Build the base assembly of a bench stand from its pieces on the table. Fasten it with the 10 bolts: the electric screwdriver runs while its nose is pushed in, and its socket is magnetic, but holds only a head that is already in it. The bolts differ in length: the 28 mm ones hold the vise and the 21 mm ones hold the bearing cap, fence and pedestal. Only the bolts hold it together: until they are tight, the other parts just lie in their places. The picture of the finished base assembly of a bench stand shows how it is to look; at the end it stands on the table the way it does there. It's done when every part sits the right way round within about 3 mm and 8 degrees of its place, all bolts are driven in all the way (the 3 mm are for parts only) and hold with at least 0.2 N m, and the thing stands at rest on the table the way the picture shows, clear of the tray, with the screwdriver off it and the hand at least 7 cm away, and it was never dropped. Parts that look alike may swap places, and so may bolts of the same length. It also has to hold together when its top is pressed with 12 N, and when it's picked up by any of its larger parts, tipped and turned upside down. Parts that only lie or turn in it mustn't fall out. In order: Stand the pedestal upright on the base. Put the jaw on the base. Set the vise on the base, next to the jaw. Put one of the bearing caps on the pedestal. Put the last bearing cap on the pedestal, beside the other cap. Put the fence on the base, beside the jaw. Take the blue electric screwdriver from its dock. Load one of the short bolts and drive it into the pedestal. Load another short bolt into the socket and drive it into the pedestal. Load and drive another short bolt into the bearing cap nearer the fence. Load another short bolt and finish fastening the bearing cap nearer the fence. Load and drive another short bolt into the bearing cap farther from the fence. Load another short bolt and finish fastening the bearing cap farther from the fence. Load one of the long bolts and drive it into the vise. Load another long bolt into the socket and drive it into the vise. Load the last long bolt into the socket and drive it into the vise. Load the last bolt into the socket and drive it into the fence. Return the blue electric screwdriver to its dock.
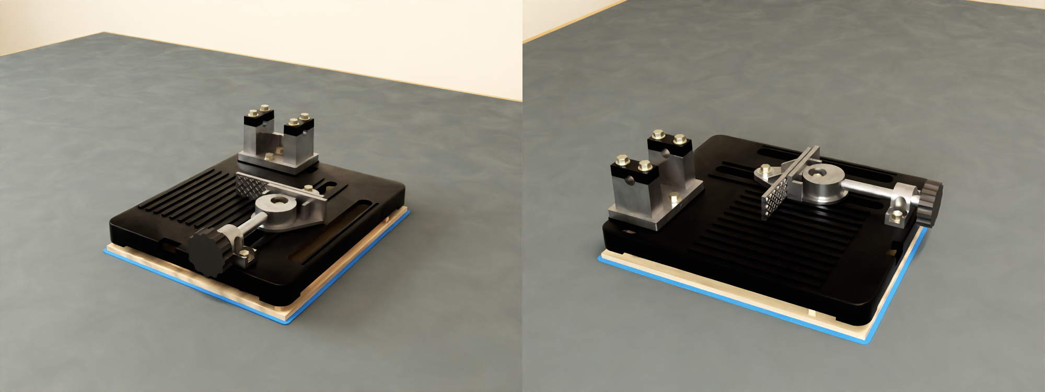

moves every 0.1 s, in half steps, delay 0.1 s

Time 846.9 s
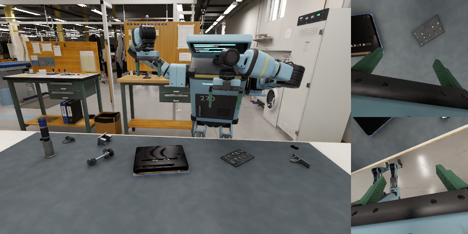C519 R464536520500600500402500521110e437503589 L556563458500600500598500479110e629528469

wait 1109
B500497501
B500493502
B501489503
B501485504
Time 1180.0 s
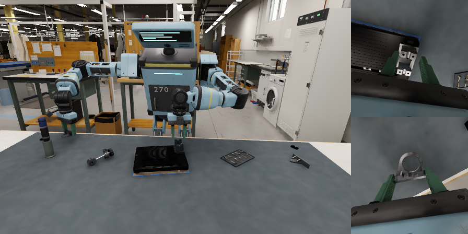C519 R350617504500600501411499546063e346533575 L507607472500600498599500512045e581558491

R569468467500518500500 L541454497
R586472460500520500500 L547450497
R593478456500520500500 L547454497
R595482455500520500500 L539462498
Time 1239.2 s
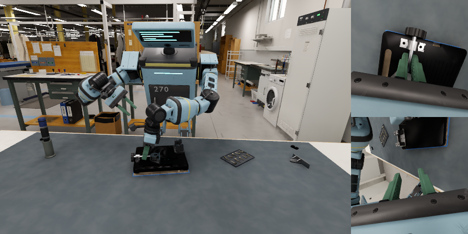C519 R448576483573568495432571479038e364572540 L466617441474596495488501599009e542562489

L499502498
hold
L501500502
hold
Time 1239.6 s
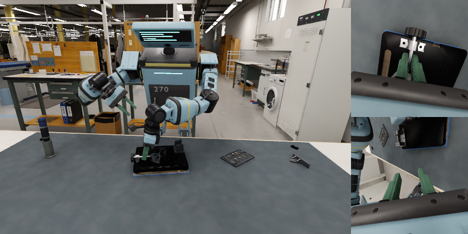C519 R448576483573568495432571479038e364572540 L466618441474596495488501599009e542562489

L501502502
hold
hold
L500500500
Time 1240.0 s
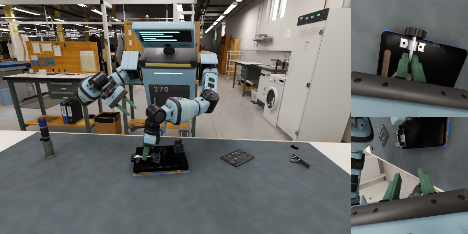C519 R448576483573568495432571479038e364572540 L466618441473596495488502599009e542563489

L499500498
L499502498
hold
L498500501
L498500501
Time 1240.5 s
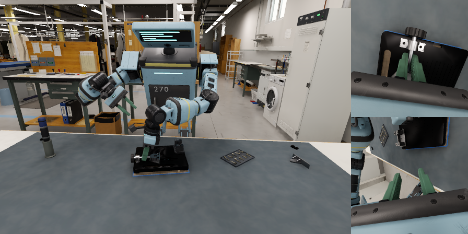C519 R448576483573568495432571479038e364572540 L466619441474596495488501599009e542563489

L498500501
hold
L500502500
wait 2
L500502500
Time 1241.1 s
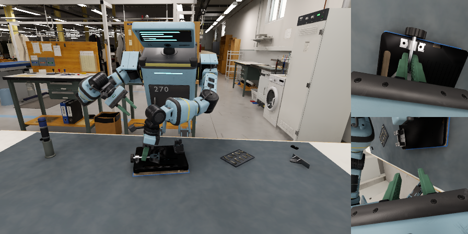C519 R448576483573568495432571479038e364572540 L466619441473596495488502599009e542563490

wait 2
Le503480491
hold
L500502500
hold
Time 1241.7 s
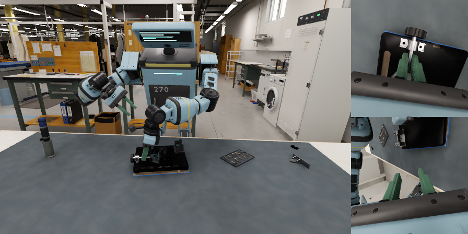C519 R448576483573568495432571479038e364572540 L466619441473596495488502599009e542560488

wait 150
L500502500500500500515
L500502500500500500510
hold
hold
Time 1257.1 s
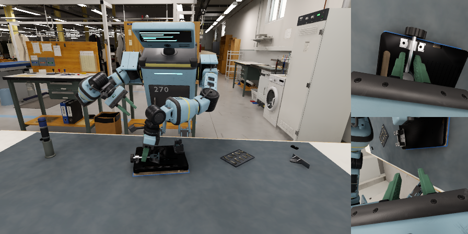C519 R448576483573568495432571479038e363572540 L466619441473596495488502599019e542561488

R496498501 L500496500
R484488503505504503500 L504482501
R466482505513512506490 L509468501
R436486510519520513500 L509464503
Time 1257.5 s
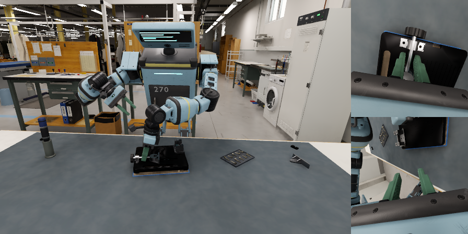C519 R446575484572569495432571481038e363571540 L466618441473596495488502599019e543560488

R410498514526526517500 L509468501
R398510516526528517500 L504480501
R394518517526528517500
R392520516524530517500
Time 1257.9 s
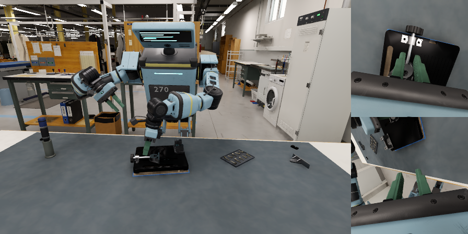C519 R429574486564577495423564506028e355562548 L468611441473596495488502599019e546557487

R392522516523528518500
R394522515520528517500
R394524517518528515500
R395526519518530515500
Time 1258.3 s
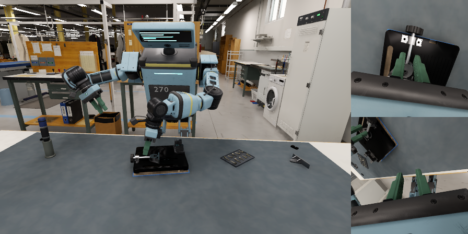C519 R406579490553585496420551533028e349552561 L468611441473596495488502599019e546557487

R395528519518530515500
R394530517516530516500
R396530516514530517500
R396532516514530517500
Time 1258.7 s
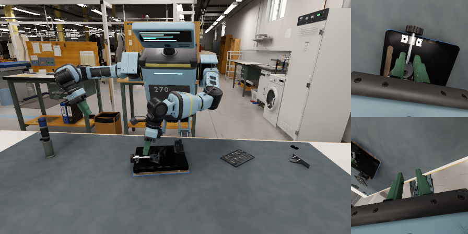C519 R383585494543590497426537556028e346538571 L468611441473596495488502599019e546557487

R396534516514530517500
R396536516512530517500
R396536516512530517500
R396536516511532515500
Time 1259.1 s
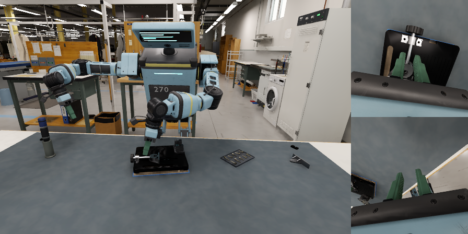C519 R360592497531595497437522574028e346530575 L468611441473596495488502599019e546557487

R396538516509532516500
R396540516508532518500
R398542516506532519500
R400546515505534517500
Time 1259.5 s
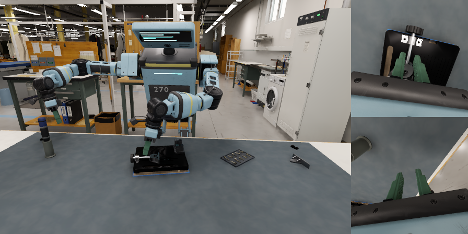C519 R338600501519598499455510589028e346531575 L468611441473596495488502599019e546557487

R404548514505534517500
R410550514504534518500
R422550512504532518500
R447544506502524514500
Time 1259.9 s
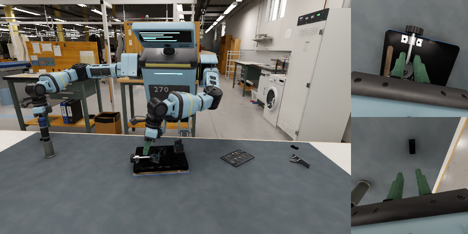C519 R317610504507600499478502597028e346539573 L468611441473596495488502599019e546557487

R473534500501514508500
R489518499
hold
hold
